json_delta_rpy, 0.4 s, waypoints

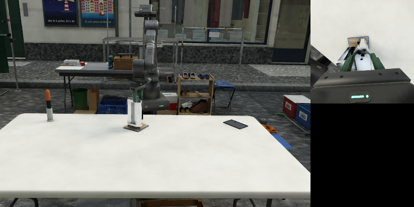R 504 -204 971, -1 -1 -100, 70 -71 0, 54. Base. Camera 2241 -548 1518, -92 25 -31, 25 97 2

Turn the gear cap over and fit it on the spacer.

{"arm": {"position": {"x": -0.1, "y": 0.7, "z": -2.6}, "rotation": {"roll": 0.0, "pitch": 0.1, "yaw": 0.2}, "grip": 0.63}, "base": {"forward": -0.1, "left": -0.3, "turn_left": 0.0}}
